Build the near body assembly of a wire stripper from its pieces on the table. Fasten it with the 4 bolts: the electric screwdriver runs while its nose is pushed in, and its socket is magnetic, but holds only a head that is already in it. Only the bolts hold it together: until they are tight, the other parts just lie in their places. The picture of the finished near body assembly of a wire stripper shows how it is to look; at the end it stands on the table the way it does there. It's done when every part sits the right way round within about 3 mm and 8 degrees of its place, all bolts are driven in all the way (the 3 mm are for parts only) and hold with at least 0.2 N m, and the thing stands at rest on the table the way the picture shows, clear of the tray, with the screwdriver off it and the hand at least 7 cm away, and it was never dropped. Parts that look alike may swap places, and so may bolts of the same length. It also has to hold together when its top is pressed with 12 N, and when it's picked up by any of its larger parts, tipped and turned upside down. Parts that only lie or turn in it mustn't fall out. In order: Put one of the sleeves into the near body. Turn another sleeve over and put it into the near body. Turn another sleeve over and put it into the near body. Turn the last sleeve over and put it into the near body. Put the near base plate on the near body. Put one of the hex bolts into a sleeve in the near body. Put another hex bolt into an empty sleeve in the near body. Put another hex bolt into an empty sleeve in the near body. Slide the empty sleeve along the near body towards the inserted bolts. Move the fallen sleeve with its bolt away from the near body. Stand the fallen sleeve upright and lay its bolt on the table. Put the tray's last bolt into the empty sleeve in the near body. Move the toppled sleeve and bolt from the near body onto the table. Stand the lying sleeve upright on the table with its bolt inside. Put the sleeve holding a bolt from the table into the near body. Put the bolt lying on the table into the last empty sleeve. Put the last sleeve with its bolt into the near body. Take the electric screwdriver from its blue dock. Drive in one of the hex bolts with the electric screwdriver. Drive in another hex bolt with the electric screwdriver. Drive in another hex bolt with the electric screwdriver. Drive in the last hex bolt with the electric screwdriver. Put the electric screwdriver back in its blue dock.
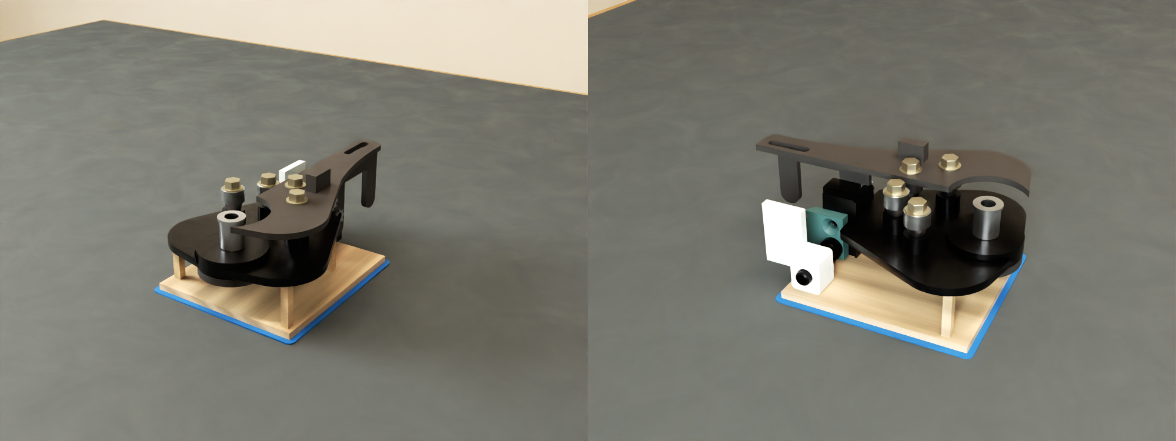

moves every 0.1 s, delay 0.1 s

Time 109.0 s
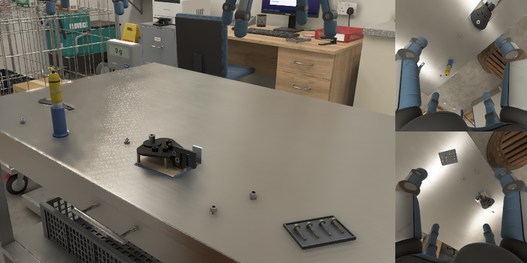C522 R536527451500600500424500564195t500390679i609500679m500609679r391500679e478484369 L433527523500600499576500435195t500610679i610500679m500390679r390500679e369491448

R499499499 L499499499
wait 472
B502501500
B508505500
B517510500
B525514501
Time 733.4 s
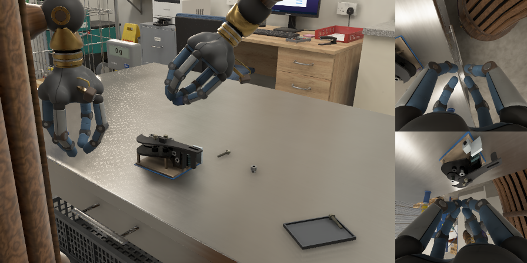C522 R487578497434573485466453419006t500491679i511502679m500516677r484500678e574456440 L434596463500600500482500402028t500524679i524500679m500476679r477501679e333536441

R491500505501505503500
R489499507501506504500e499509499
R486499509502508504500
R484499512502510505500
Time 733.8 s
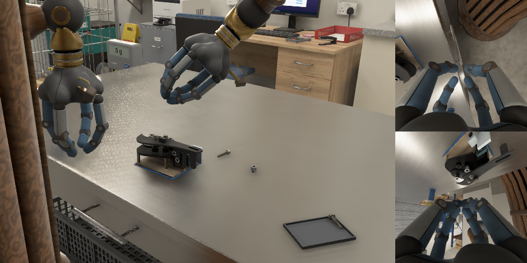C522 R482578501429570493461452421006t500491679i511502679m500516677r484500678e574460439 L434596463500600500482500402028t500524679i524500679m500476679r477501679e333536441

R484498514502511506500
R484497516502513507500
R484497518502515508500e500521490
R484496520501516508500
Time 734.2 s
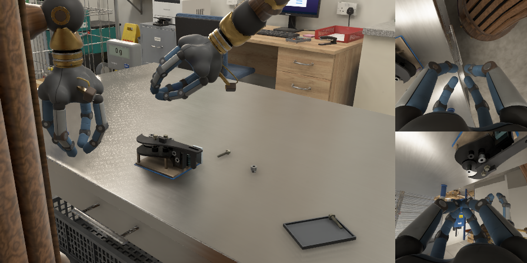C522 R475577509422562509452449429006t500491679i511502679m500516677r484500678e575467435 L434596463500600500482500402028t500524679i524500679m500476679r477501679e333536440

R486495523501518509500
R488495525501519509500
R491495526500521509500
R494495527499522510500e498530484
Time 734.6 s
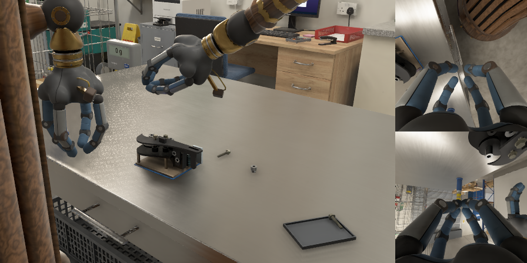C522 R470575521420552531441442444006t500491679i511502679m500516677r484500678e575478429 L434596463500600500482500402028t500524679i524500679m500476679r477501679e333535440

R498496528499524511500
R503496528498525510500
R508498527496526510500
R512500525495526511500
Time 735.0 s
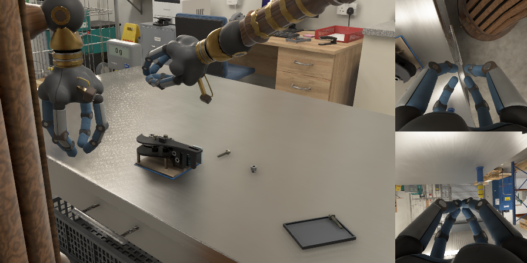C522 R472573534429542556435430470006t500491679i511502679m500516677r484500678e574491421 L434596463500600500482500402028t500524679i524500679m500476679r477501679e333536441

R515503522494527511500
R519506520492527511500
R521509516491527511500e485533479
R523512511489527511500
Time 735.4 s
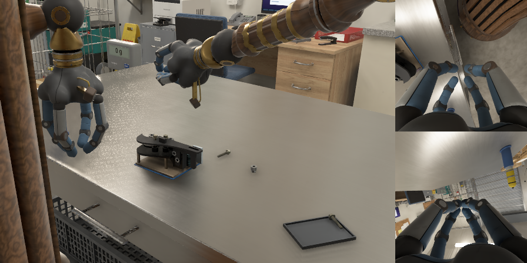C522 R481576544448540576443418504006t500491679i511502679m500516677r484500678e569504412 L434596463500600500482500402028t500524679i524500679m500476679r477501679e333536441

R523516506488527512500e480535477
R524519502487527512500e477536476
R526520497485527512500e476534477
R527520492483526513500e477530479
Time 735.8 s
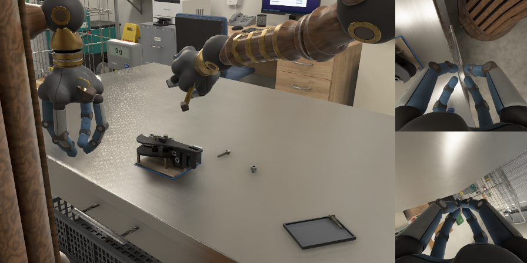C522 R493585546472549582468414540006t500491679i511502679m500516677r484500678e562518402 L434596463500600500482500402028t500524679i524500679m500476679r477501679e333536441

R527518488482525513500e477526481
R528516484481524512500e479523484
R528513482482522511500e481519487
R528509481483519509500e484515491
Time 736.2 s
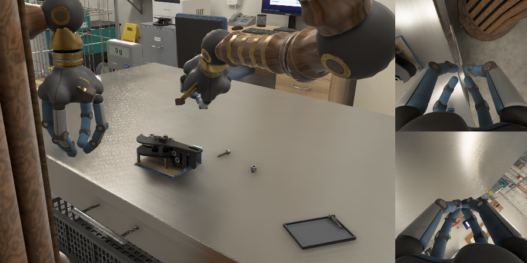C522 R506593540488567573502427568006t500491679i511502679m500516677r484500678e553528393 L434596463500600500482500402028t500524679i524500679m500476679r477501679e333536441

R529506480483517507500e487511494
R531504479484516504500e489508497
R533501478485514502500e491506500
R533499477485513502500e494504501
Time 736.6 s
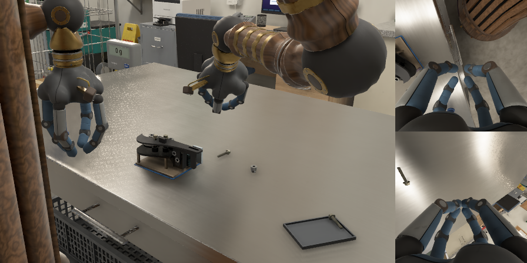C522 R520595530498582557525445580006t500491679i511502679m500516677r484500678e549532390 L434596463500600500482500402028t500524679i524500679m500476679r477501679e333536441

R531498476485513501500e495503503
R528497475486512501500e495503503
R526496474487511501500e496502503
R523495473487510501500e496502503
